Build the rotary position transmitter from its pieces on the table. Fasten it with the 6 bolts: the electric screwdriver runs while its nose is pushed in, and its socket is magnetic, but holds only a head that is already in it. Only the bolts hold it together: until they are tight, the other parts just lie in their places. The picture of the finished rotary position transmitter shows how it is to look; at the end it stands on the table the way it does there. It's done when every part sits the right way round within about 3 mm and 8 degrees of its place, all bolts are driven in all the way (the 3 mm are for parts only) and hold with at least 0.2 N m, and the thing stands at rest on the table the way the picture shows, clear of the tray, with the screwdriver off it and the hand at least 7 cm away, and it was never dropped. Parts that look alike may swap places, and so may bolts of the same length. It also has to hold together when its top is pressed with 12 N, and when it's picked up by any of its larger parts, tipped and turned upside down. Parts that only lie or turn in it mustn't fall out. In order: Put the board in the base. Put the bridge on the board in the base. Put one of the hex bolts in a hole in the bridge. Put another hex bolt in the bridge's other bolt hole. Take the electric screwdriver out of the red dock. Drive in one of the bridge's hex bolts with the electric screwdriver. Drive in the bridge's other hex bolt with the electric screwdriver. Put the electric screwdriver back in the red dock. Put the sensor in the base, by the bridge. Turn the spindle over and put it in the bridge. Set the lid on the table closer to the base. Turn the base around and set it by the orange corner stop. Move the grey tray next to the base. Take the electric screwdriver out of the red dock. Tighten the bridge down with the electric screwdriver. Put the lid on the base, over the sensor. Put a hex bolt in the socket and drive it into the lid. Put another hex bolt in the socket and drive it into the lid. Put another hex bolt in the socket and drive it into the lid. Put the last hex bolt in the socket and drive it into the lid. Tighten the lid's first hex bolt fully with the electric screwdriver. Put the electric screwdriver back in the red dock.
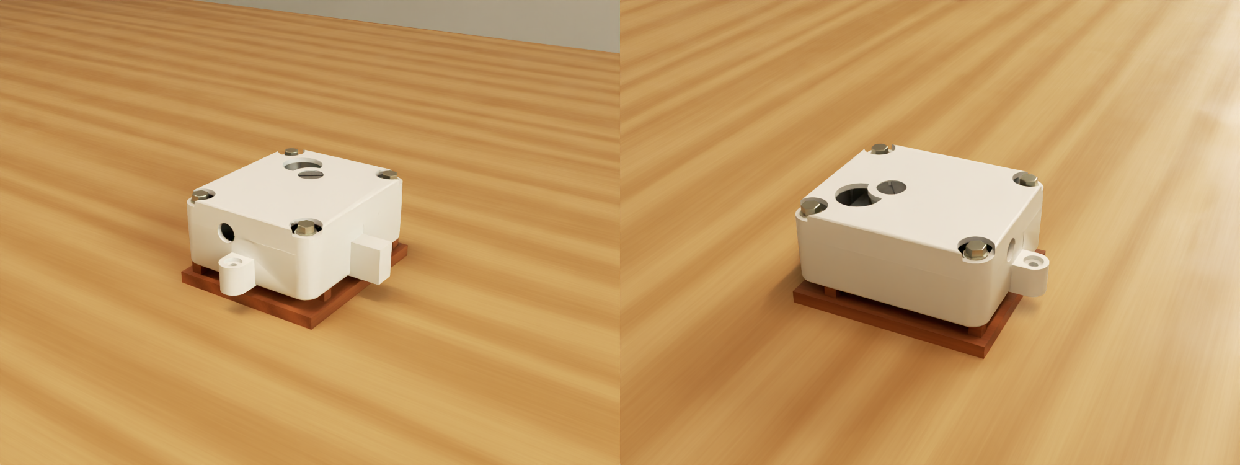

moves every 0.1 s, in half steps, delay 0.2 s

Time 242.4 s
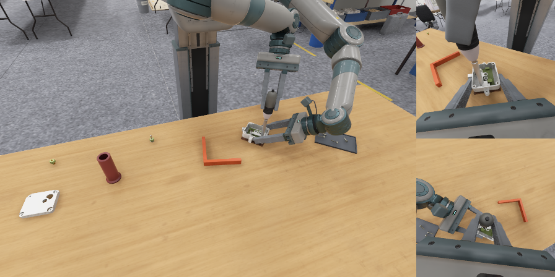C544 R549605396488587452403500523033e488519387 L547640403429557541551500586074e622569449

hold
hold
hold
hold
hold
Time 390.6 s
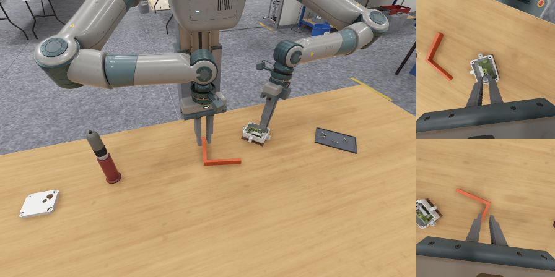C544 R493626379500600501405500470022e408555380 L550631403485598485563521575016e637558448

hold
L500504502
hold
L499504502
hold
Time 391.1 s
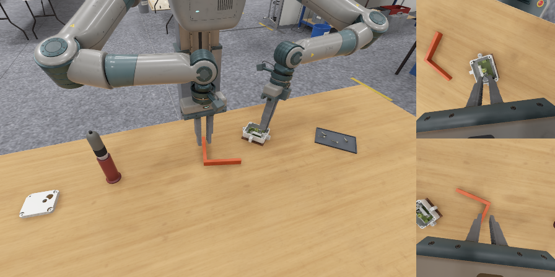C544 R493626379500600501405500470022e408555380 L550632403485598485563521575016e637558449

L501504504
hold
hold
L501502504
L501502504503500497500
L501502504507500494500
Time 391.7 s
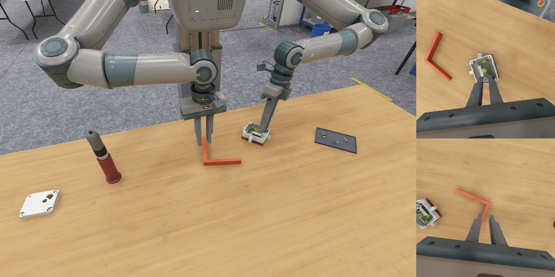C544 R493626379500600501405500470022e408555380 L550632403485598485563521575016e637558449

L500502500510500491500
L498502499512500489500
L498500499513500487500
L498500499513500487500
L498500499514500489500
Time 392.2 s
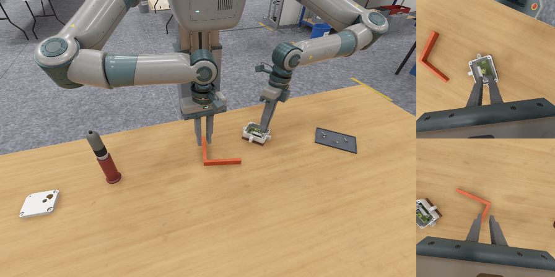C544 R493626379500600501405500470022e408555380 L550633403490599491564514576016e634558446

L498502499512500489500
L496500499510500491500
hold
L498498500503500497500
hold
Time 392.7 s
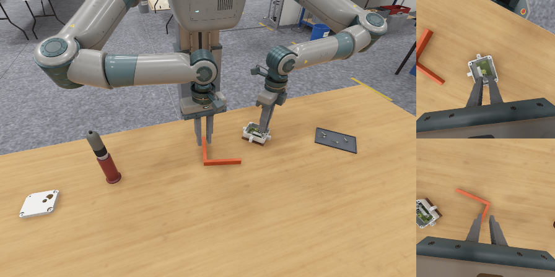C544 R493626379500600501405500470022e408555380 L550633402498600500565501576016e628557438

hold
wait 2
Le469632561
hold
hold
L505504505
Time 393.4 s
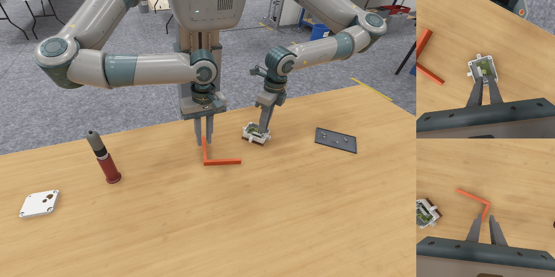C544 R493626379500600501405500470022e408555380 L549633402499600501565500576016e627559438

L503504503
L501506504
L501508504
L501508504
L500508502
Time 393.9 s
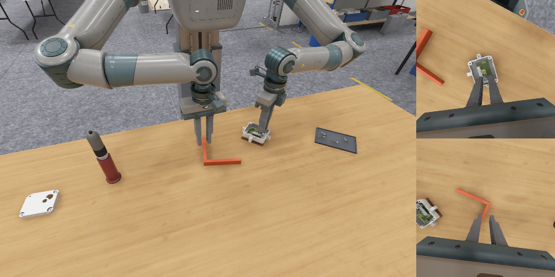C544 R493626379500600501405500470022e408555380 L550634402498600501565500576016e623573445

L500506502
L500506502
L500506502
hold
L500504502
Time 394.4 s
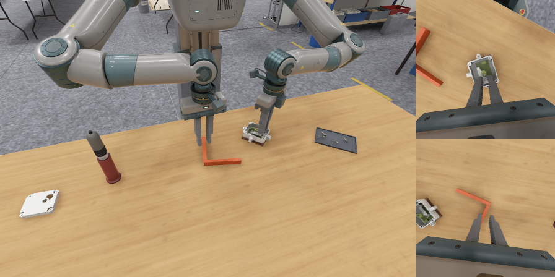C544 R493626379500600501405500470022e408555380 L550636402499600501565500576016e623574445

hold
L500504500
L500504500
hold
L500498502
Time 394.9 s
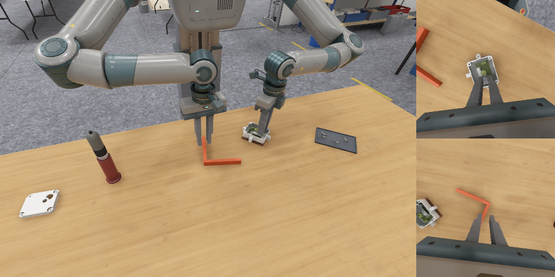C544 R493626379500600501405500470022e408555380 L550637402498600501565500576016e623574446

hold
hold
hold
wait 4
L500498500500500500515
L500498500500500500506
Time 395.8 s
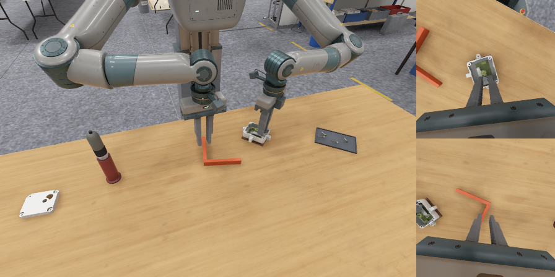C544 R493626379500600501405500470022e408555380 L550637402498600501565500576016e623575446

hold
hold
L500494502
L499480504
L499464504
L499446502
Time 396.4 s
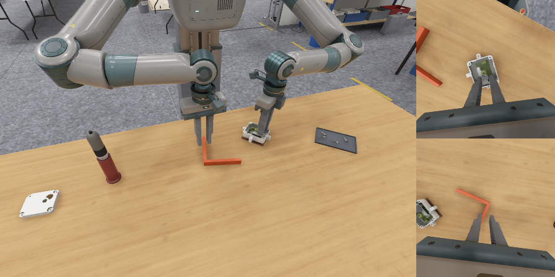C544 R493626379500600501405500470022e408555380 L550637402498600501565500576022e623574446

L499442502
L500456502
hold
hold
hold
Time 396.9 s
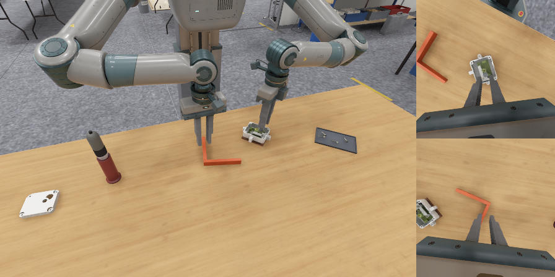C544 R493626379500600501405500470022e408555380 L550628402498600501565500576022e624571443

hold
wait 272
R498492500500500500540
R495472495500500500540
R489448486500504500540
R472432469500508500540
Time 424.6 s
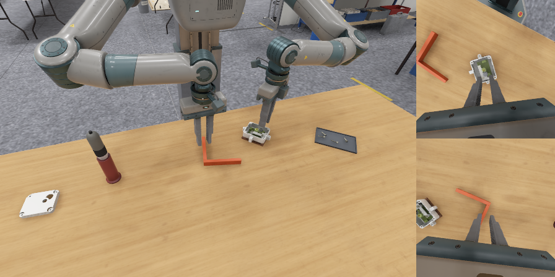C544 R493626379500600501405500470037e408555380 L550627402498600501565500576022e624571443

R454432451500514500528
R433446432500520500500
R417466419500528500500
R412484412500536500500
R409494410500542502500
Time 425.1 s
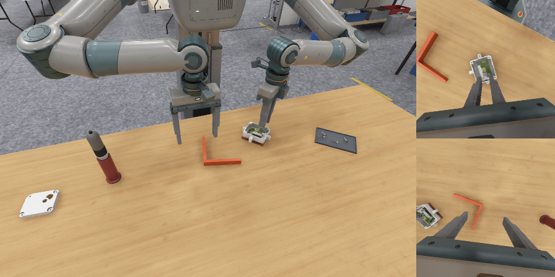C544 R486615371500600501403500477104e402548380 L550627403498600501565500576022e624571443

R413500407500546502500
R417502407498548500500
R417502407498548500500
R414502405498548500500
R411502408499546502500
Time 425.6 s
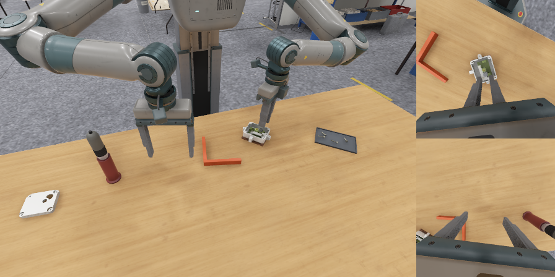C544 R468613351500600502400500506104e390543385 L550627402498600501565500576022e624571443

R406504415499546502500
R399502427498546500500
R389502440498548500500
R383502455498548500500
R378504471499548502500
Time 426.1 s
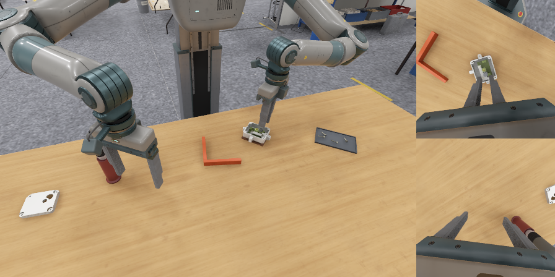C544 R449614332500600502408500540104e385542388 L550627402498600501565500576022e624571443

R376504486499548502500
R374504499498548500500
R375504509498548500500
R375502517498546500500 L500498502
R375502519499546502500
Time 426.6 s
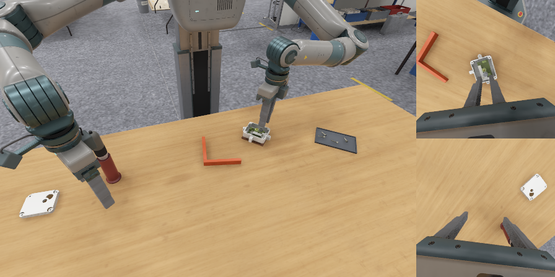C544 R423616325500600501428500569104e374540395 L550627402498600501565500576022e624571443

R375502521499546502500
R375502521500546500500
R375504521500544500500
R377510520500540500500
R385520519500534502500
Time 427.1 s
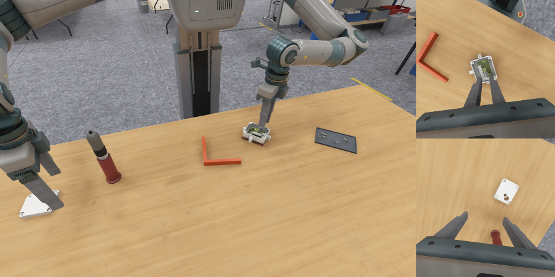C544 R399617328500600500452500588104e362536406 L549626402498600501565500576022e624571443

R401532517500526502500
R419542513499518502500
R439552510498512500500
R459554508
R479552505
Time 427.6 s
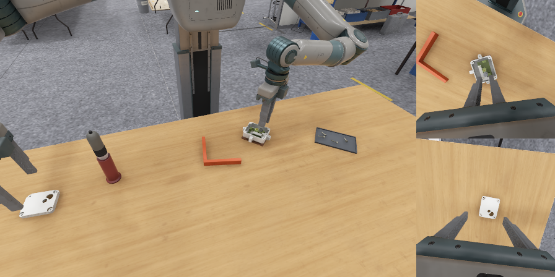C544 R374621332500600501477499597104e357535413 L549626402499600501565500576022e624571443

R491542504e511514487
R499524502
hold
R500500502
R500498502500502500500
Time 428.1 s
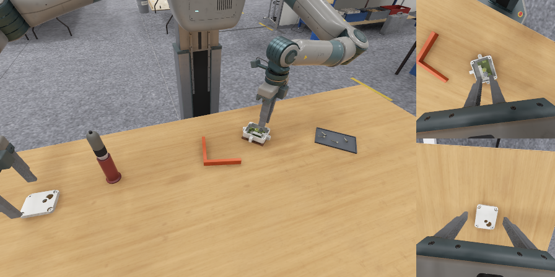C544 R367633333500600500480500598104e357538413 L549626402499600501565500576022e624570443

hold
hold
hold
hold
R501496504
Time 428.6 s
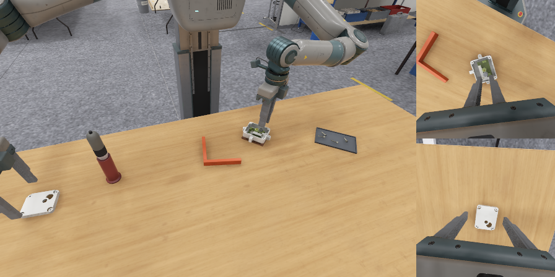C544 R367633333501600500481500598104e358538413 L549626402499600501565500576022e624570443

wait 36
R507506503500500500494
R515524505
R520540508
R521548510
R514546509
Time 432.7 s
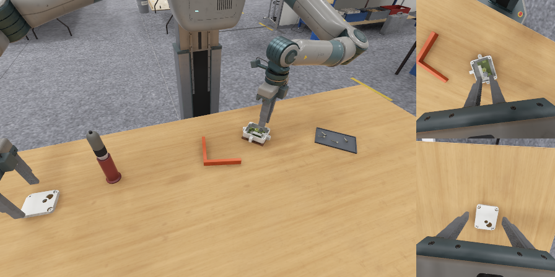C544 R368636333501600500481500598098e358538413 L549626402499600501565500576022e624570443

R508538506499500502500
R503526503
hold
R502504501500500500500
hold
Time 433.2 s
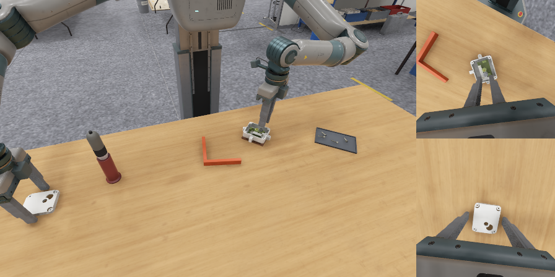C544 R370644334500600500481500598098e360542412 L549626402499600501565500576022e624570443

hold
R500496502
R500496502500500500460
R500496502500500500460
R500496502500500500460
R502498501498500500490
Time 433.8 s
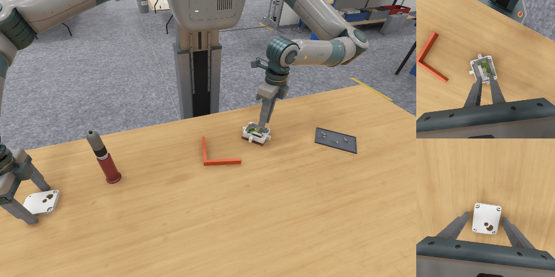C544 R370645334500600501481499598087e360543411 L549626402499600501565500576022e624570443

R500496502498500500490
R501496504498500500490
R501496504500500500500
hold
hold
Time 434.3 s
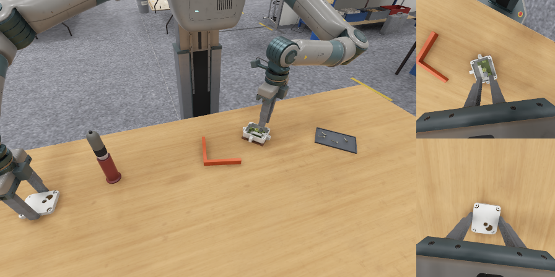C544 R370645334500600500481500598074e360543412 L549626402499600501565500576022e624570443

hold
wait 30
R502486501
R502468501
R514448497500498500500
R536434494500496500500
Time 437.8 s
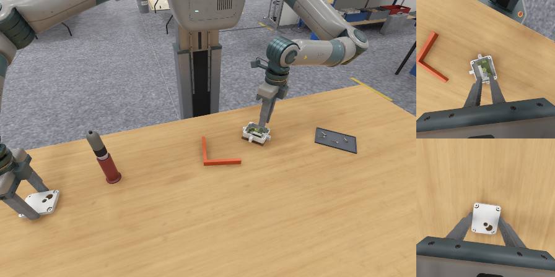C544 R370645334500600500481500598074e360543412 L549626402499600501565500576022e624570443

R567434488500490500500
R599446485500484500500
R619466482500476500500
R629480482500470500500
R631490482500462500500
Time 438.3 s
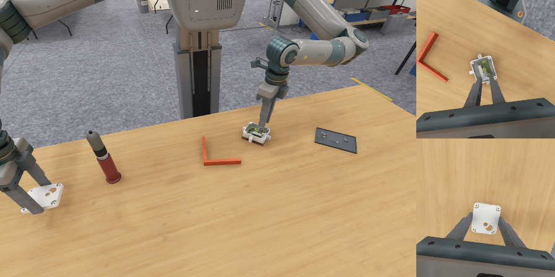C544 R380633332500600500476500597074e359539411 L549626402499600501565500576022e624570443

R629492482500458498500
R627496481500454498500
R625496479500454498500
R625498479500452500500e569516443
R625498481500452500500
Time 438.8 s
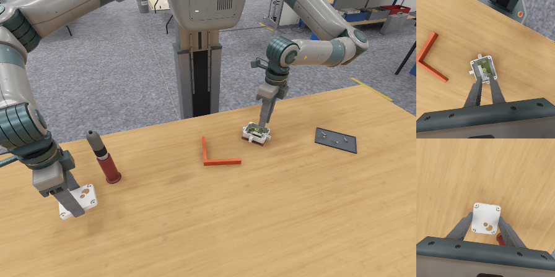C544 R409631327500600500448500586074e369543402 L549626402499600501565500576022e624570443

R626496485500452500500
R627496489500454500500
R626494493498454500500
R626496501498454500500
R625494508498454499500
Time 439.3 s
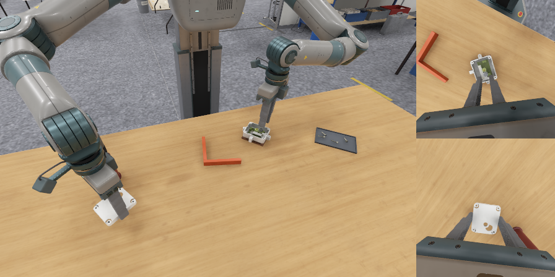C544 R436631323500600500422500563074e383546390 L550626402499600501565500576022e624570443

R627494516500454498500
R626494522500452500500
R626496528500452500500
R625496533500452500500
R624496537500454500500
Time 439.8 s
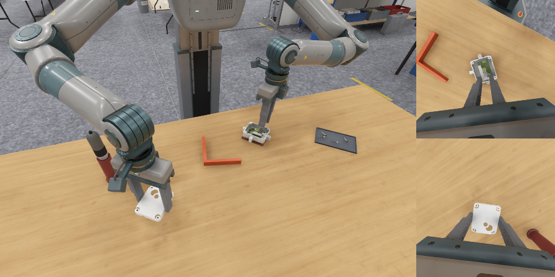C544 R462631325500600500405500533074e398549382 L549626402499600501565500576022e624570443

R622496539500454500500
R622496539498454499500
R622496539500454498500
R624498539500456498500
R620502540500462500500
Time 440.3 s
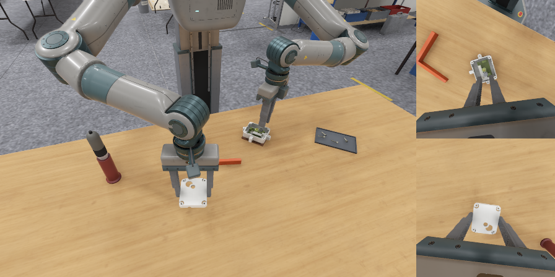C544 R488630332500600500400500499074e414551377 L550626402499600501565500576022e624570443

R613508537500470500500
R602514534498476500500
R589524529498484500500
R571534522500488498500
R549542515500494498500
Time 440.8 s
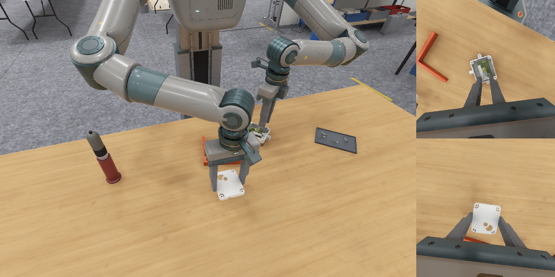C544 R512632340500600500403500474074e433552373 L550626402498600501565500576022e624570443

R529546510
R512544506
R503532503
R499518502
hold
